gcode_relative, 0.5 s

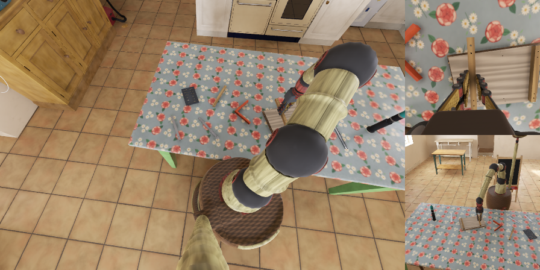R 385 -475 847, 1 0 -100, -18 -98 0, 16. Base. Camera 32 167 1684, 38 -13 -91, -31 -95 0

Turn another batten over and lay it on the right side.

G91 G1 X-43.7 Y-83.2 Z-8.3 A0.1 B0.2 C4.5 S0.0
